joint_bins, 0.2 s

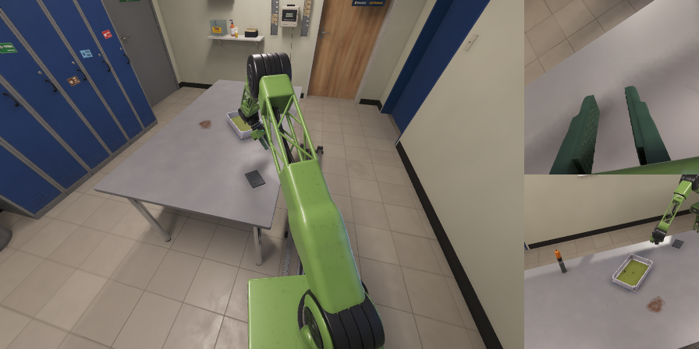R joints -12 56 79 -25 75 -27, 906 85 62, -36 -48 -80, -79 61 -1, 30. Torso joints 583. Base. Head -4 46. Camera 20 189 745, 69 -5 -72, -7 -100 0

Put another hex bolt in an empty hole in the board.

128 127 136 138 141 147 74 128 128 128 128 128 128
